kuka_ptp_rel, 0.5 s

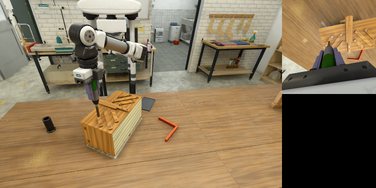R joints -27 96 68 72 -88 -112 75, 833 -76 1070, 1 0 -100, -86 51 -1, 31. Torso joints 630. Base. Camera 1335 30 1380, -83 14 -54, 15 99 2

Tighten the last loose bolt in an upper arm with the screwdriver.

PTP_REL {A1 -3.45, A2 2.53, A3 3.59, A4 6.87, A5 -6.05, A6 3.27, A7 -4.65}
GRIP(0.0)
SET_torso({t1 1.5})
